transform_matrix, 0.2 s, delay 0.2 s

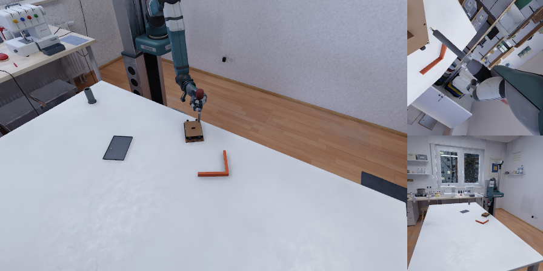R 564 -444 187, 25 -97 0, 97 25 6, 0, tips 35 65 102, 20 40 65, 6 40 63. Base. Camera 942 -1101 780, -31 63 -71, 89 46 2
matrix: 0.057 0.966 0.250 0.564 0.013 0.250 -0.968 -0.444 -0.998 0.058 0.002 0.187; gripper: 0.000; thumb: 0.035 0.065 0.102; index: 0.020 0.040 0.065; middle: 0.006 0.040 0.063
base: 0.000 0.000 0.000

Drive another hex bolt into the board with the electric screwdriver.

matrix: 0.055 0.967 0.250 0.576 0.021 0.249 -0.968 -0.451 -0.998 0.058 -0.006 0.173; thumb: 0.034 0.066 0.102; index: 0.021 0.049 0.058; middle: 0.006 0.046 0.059
